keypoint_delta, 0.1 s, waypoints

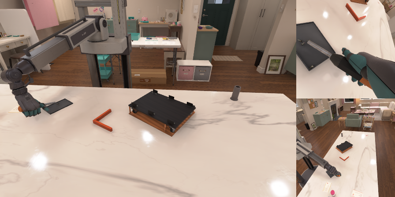R -646 541 728, -36 93 7, 85 36 -38, 0, tips 65 96 79, 21 41 86, 5 33 78, -11 31 73, -28 39 72. Base. Camera 573, 0 52 86, 100 1 0

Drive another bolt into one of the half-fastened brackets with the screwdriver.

R463499513507500525503500517t499500501i500498494m500500494r500500495l500499498 B499501500
